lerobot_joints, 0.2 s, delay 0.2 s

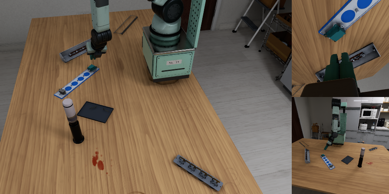R joints -16 43 -6 135 -103 30 15, 379 -82 116, 26 -50 -83, 96 22 17, 6. Camera 345 1025 859, -17 -70 -70, -98 22 2
{"j1.pos": -15.7, "j2.pos": 43.0, "j3.pos": -5.8, "j4.pos": 134.6, "j5.pos": -103.4, "j6.pos": 29.7, "j7.pos": 14.8, "grip.pos": 7}

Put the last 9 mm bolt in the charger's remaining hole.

{"j1.pos": -12.4, "j2.pos": 44.3, "j3.pos": -5.6, "j4.pos": 135.0, "j5.pos": -117.5, "j6.pos": 26.6, "j7.pos": 9.1, "grip.pos": 0}
